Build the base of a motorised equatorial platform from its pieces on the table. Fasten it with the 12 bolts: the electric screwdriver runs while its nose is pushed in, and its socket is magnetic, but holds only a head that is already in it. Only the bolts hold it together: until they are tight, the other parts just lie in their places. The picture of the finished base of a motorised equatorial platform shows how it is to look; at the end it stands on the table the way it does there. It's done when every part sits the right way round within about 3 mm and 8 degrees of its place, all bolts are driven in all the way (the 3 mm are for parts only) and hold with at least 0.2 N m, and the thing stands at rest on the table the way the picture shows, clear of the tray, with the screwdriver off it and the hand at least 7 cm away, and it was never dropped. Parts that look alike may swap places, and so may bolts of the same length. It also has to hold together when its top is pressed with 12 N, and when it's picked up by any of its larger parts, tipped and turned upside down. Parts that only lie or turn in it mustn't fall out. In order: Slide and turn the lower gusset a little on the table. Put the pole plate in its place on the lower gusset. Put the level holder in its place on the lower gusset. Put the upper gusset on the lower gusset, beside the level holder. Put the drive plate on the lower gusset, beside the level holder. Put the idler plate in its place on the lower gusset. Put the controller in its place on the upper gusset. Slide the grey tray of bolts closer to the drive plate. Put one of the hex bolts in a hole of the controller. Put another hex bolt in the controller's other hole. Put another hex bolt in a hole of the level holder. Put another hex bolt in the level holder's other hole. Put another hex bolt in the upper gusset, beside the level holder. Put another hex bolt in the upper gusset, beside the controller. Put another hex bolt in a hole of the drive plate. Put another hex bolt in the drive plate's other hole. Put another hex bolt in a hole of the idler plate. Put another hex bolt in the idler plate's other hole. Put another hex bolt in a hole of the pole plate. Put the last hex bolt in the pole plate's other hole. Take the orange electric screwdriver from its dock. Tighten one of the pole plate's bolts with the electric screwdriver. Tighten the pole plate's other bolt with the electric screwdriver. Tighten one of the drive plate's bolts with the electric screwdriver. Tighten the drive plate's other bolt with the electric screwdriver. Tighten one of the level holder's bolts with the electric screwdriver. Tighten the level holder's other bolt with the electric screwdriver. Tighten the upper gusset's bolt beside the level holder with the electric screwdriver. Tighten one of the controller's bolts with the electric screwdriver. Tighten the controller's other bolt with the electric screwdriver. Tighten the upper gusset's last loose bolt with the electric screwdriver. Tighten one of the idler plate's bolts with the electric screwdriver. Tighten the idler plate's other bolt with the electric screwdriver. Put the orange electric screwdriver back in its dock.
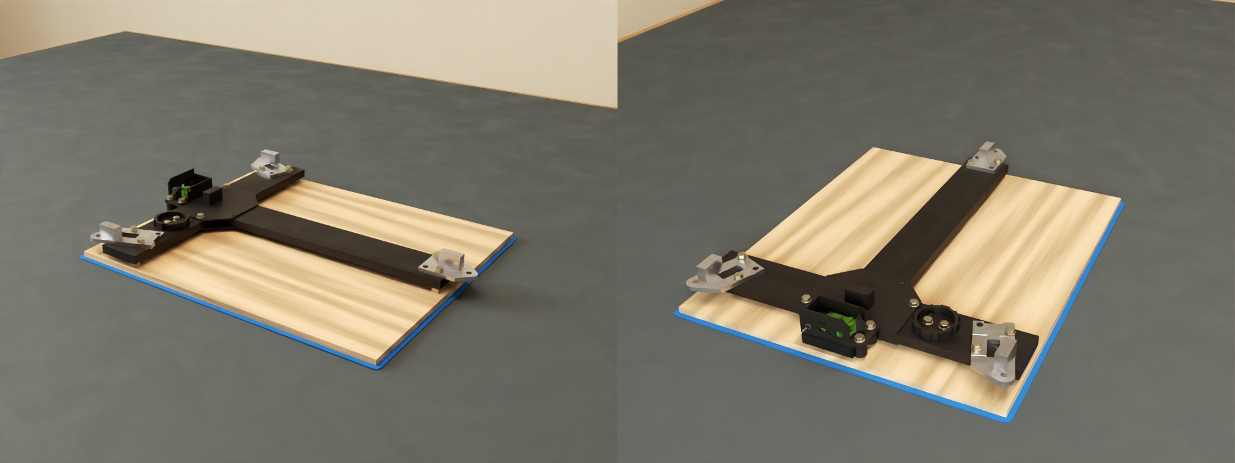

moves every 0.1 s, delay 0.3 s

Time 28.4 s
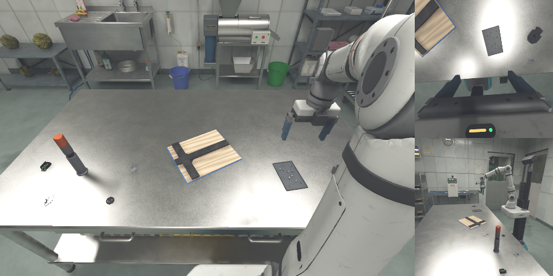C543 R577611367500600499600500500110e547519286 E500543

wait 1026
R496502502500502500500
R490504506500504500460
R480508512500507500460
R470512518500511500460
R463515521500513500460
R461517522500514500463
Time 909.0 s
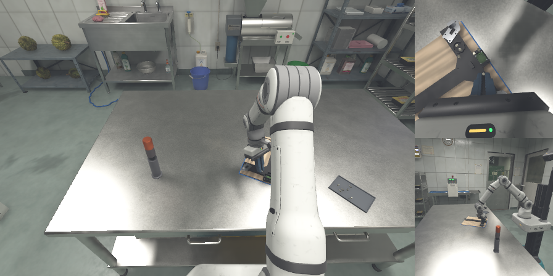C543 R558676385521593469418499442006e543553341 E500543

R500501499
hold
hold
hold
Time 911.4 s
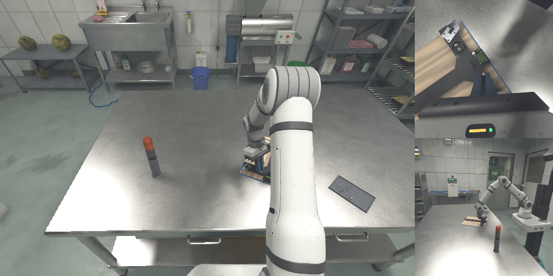C543 R558677385521593469418499442006e543553342 E500543

hold
hold
hold
hold
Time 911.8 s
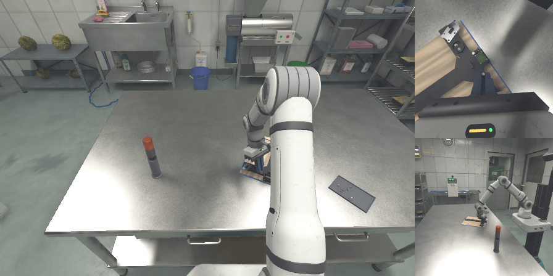C543 R558677385521593469418499442006e543553342 E500543

hold
hold
hold
hold
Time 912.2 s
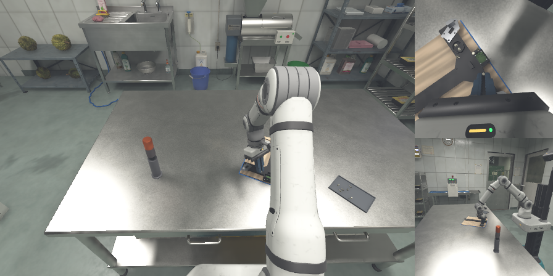C543 R558677385521593469418499442006e543553342 E500543

hold
hold
hold
hold
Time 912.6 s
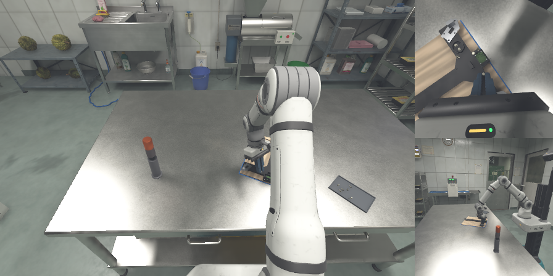C543 R558677385521593469418499442006e543553342 E500543

hold
hold
hold
hold
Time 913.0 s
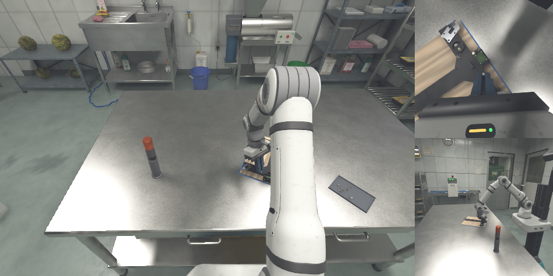C543 R558677385521593469418499442006e543553342 E500543

hold
hold
hold
R500500500500500499505
hold
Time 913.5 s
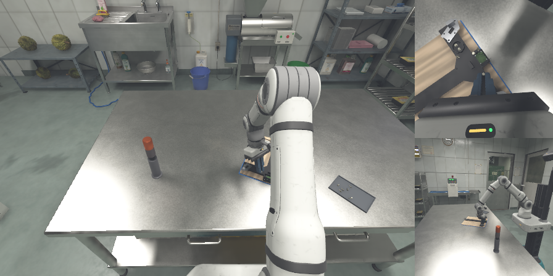C543 R558677385521593469418499442006e543553342 E500543

R500500500500500500500
hold
hold
hold
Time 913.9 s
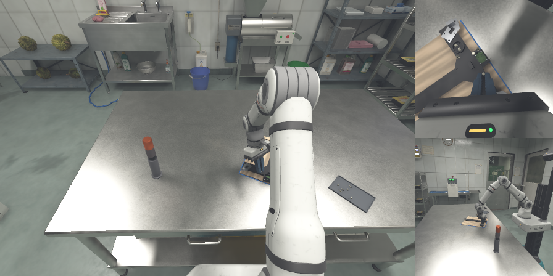C543 R559677385522592469418500442007e542553342 E500543

hold
hold
hold
hold
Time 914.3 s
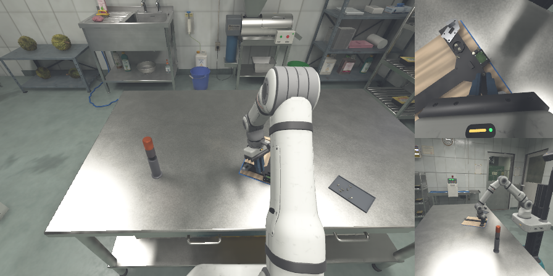C543 R559677385522592469418500442011e543553342 E500543

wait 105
R500497500
R500493500
R501487500500501501500
R503482499500501502500
R507483498501503506506
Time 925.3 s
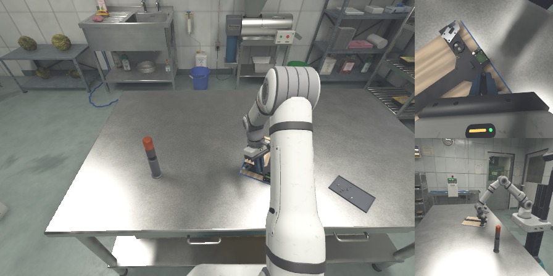C543 R559677385522592469418500442011e543553342 E500543

R512488497501506510500
R517492497502508513500
R518496496503510515500
R519497495504510516500
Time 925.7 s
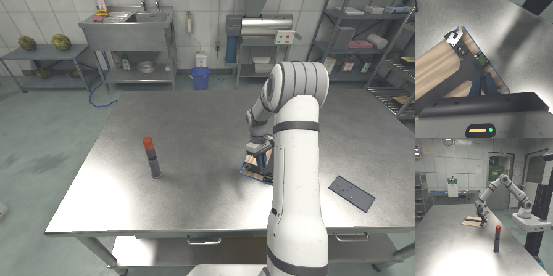C543 R560670384517593469417497444011e545549338 E500543

R519497496505510516500
R519497496506510515500
R519497495506510515500
R520498495507510514500
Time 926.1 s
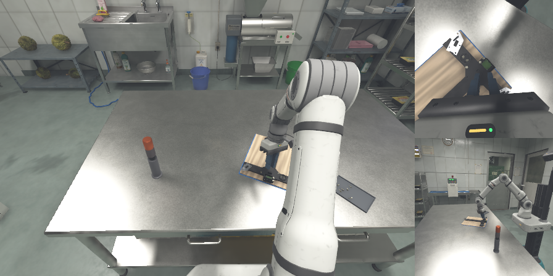C543 R568668383492596472413480455017e556547334 E500543

R520498495509510514500
R519498495510510513500
R520498495510510512500
R520498496511511511500
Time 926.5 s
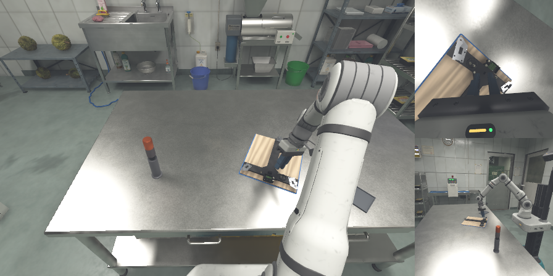C543 R576666381467593485413464466017e568547330 E500543

R520498495512511510500
R520498495512511509500
R520499495512512508500
R521499495513512507500
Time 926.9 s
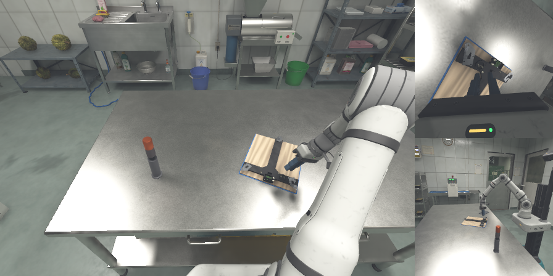C543 R586665379448585509416452474017e581547322 E500543

R521499495513513506500
R522500495513513505500
R522500495513513503500
R522500495513514502500
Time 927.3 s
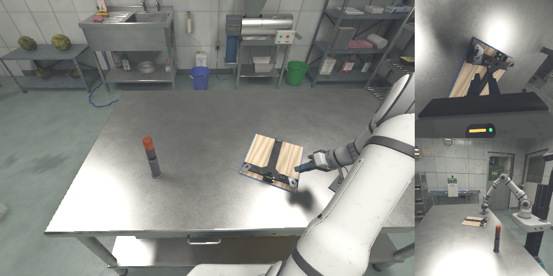C543 R595665377443574534418447479017e590548316 E500543

R523501494512515501500
R524502494512515499500
R524503494511515497500
R525503494510515495500
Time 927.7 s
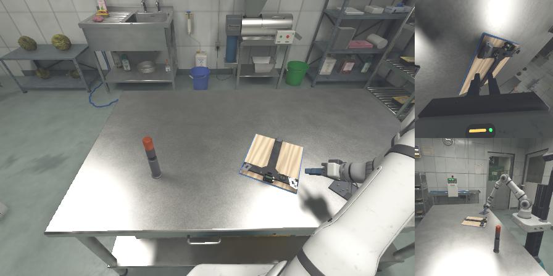C543 R603665375448564556417446484017e596549311 E500543

R525502494510515494500
R526502494509515492500
R526503494507515490500
R526504494505515489500
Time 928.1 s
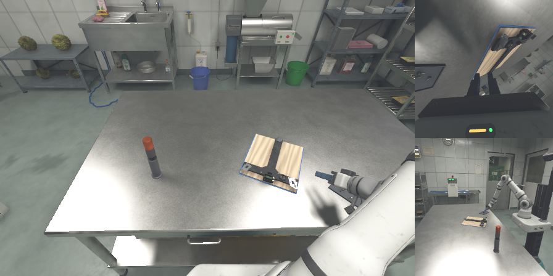C543 R614666373465555576413451495017e601550306 E500543

R526505494503515489500
R527506494502514488500
R527506494500513486500
R527505494498513485500
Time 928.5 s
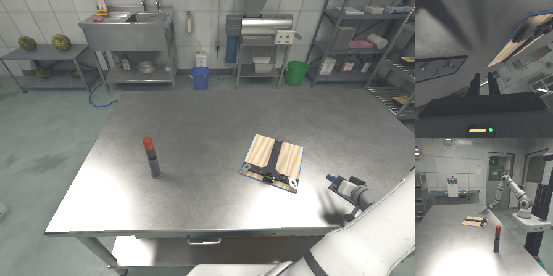C543 R627668370495548588407466513017e605551303 E500543

R526505494497512486500
R523507494497511487500
R519510495497509489500
R512511498498506493500
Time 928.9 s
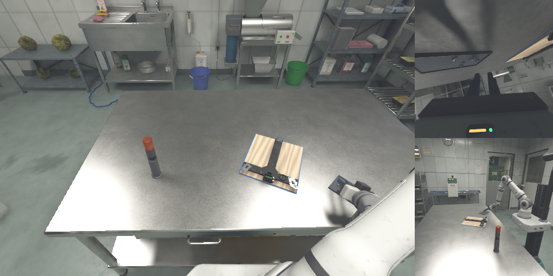C543 R638670368519547586406483530017e605552304 E500543

R506510500499503497500
R501507500
hold
R500500500
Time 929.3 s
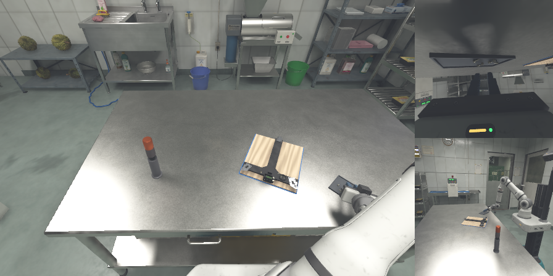C543 R646674366537546581409499542017e607556306 E500543

hold
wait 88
R499501501500500499493
R499503501
R500505501500501500500
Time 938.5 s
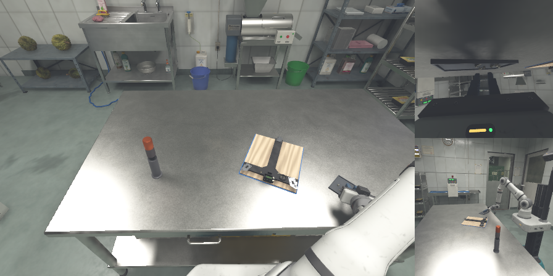C543 R647676366538546580410499543017e608558307 E500543

R500505501
R500504501
R500503501500497500500
R501502500500495500500
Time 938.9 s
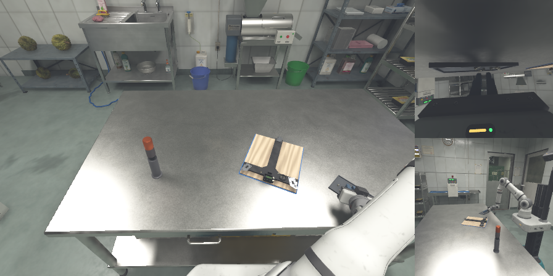C543 R647677366539546580410500543010e608559308 E500543

R502501499500492500500
R501500499500489500500
R501500499500488500500
R502500500500488500500
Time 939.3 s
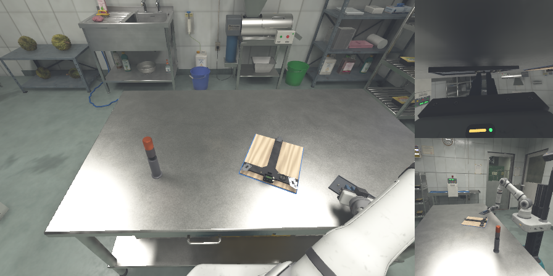C543 R647679366533546583407500537010e610561307 E500543

R502500500500488500500
R501499499500489500500
R501497499500493500500
R500496499500496500507
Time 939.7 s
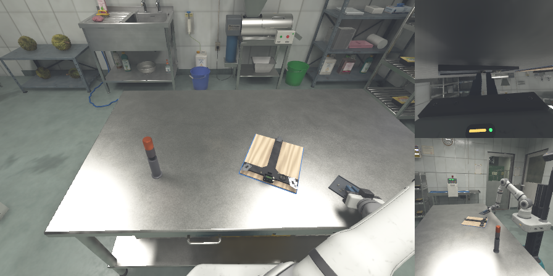C543 R647679366519546587402500522010e613562304 E500543

R499496500
R499497500
R499498500
hold
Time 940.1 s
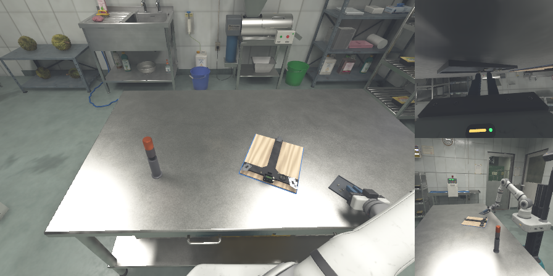C543 R647678366511546588401500512017e615562301 E500543

hold
hold
hold
hold
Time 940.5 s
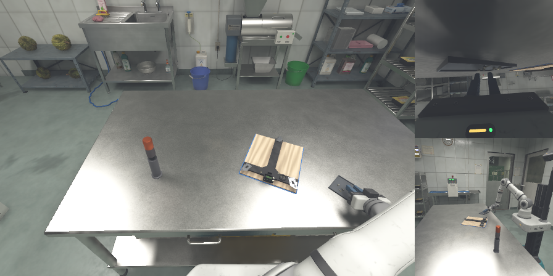C543 R647677366511546588401500512017e614561301 E500543

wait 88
R500500500500501500500
R500501500500503500493
R499501500500505500500
R499502500500505500500
R500503500500504500500
R500504500500503500500
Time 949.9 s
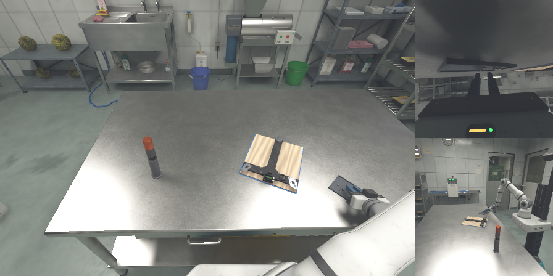C543 R647677366514546588401500516010e614561301 E500543

R500504500
R500504499
R501503499
R501502500
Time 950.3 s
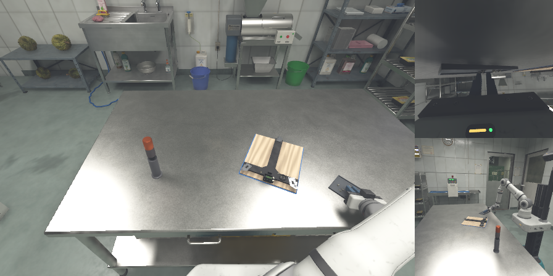C543 R647679366518546587402500520010e614562303 E500543

hold
hold
hold
hold
hold
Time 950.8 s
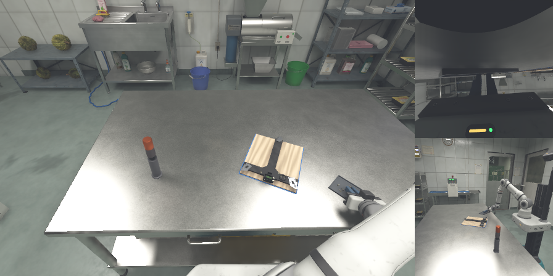C543 R647680366518546587402500521010e614563303 E500543

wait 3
R499501500500500500497
hold
hold
R500501500499500501497
hold
hold
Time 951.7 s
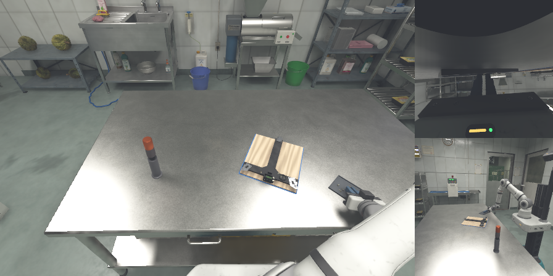C543 R647680366518545587402500521007e614563303 E500543

hold
hold
hold
hold
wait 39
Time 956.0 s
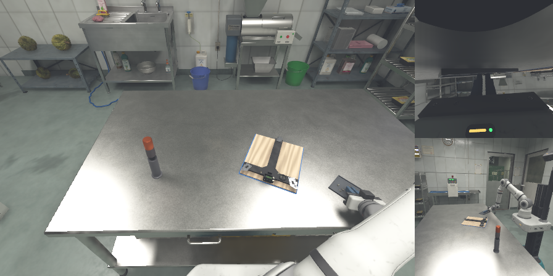C543 R647680366518546587402500521006e614563303 E500543

hold
hold
hold
hold
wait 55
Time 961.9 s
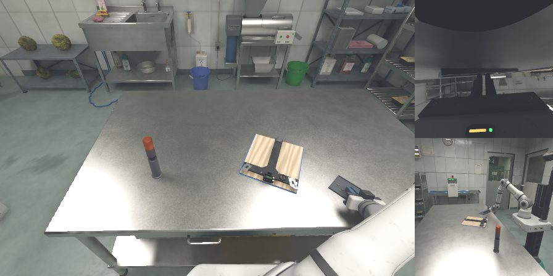C543 R647680366518546587402500521006e614563303 E500543

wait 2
R500497500
R500493500
R498487500499498501500
R494483501499495502500
R488485502498492504500
R482489502496488506500
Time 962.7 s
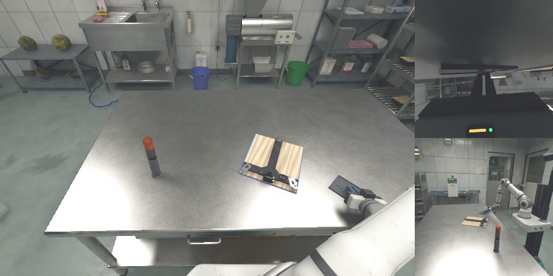C543 R647678366518546587402499520006e613562302 E500543

R479492502494485507500
R479494502492484506500
R479495503491484505500
R479496502489485503500
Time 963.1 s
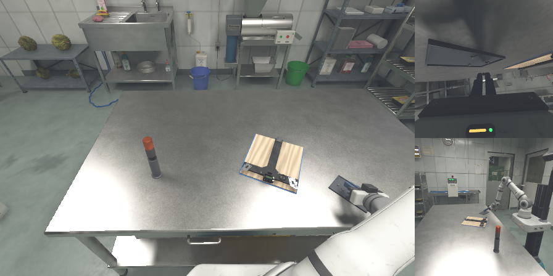C543 R641672366502551586400493506006e610556300 E500543

R479496502489485501500
R479495503488485500500
R480497503487485499500
R481497502487486498500
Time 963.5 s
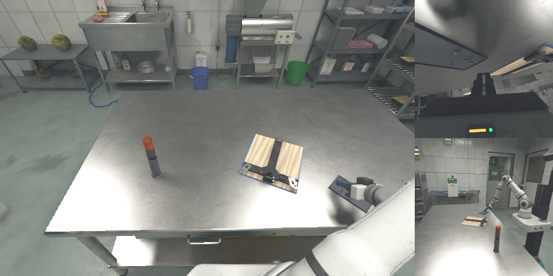C543 R631670367479562575402486484006e606552301 E500543

R481497502488487496500
R481497502488487495500
R481498502487487494500
R482499502487487493500
